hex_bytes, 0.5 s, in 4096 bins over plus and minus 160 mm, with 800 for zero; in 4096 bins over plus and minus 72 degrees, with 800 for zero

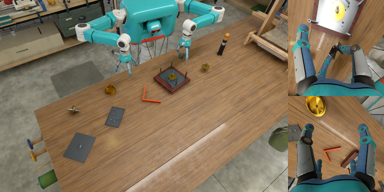R -118 888 940, 0 100 0, 92 0 40, 126, tips 0 -73 123, 72 0 123, 0 72 123, -72 0 123. L 287 897 1100, -9 99 -12, -96 -12 -25, 25, tips 0 18 123, 82 0 119, 0 -20 123, -83 0 118. Base. Camera 1845, 0 79 62, 100 0 0

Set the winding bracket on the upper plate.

8008008008008008000008008008008008008008008008008008008008BAAB28A57E583BCCDEAB800800800800800800800800800800800800800800800
